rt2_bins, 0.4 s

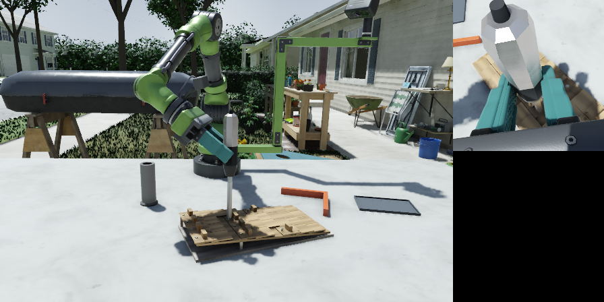R 460 24 184, 20 77 -60, 97 -24 1, 30. Camera 1157 4 359, -97 2 -24, 2 100 1

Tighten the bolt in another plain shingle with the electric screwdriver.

0 129 127 127 132 130 128 252
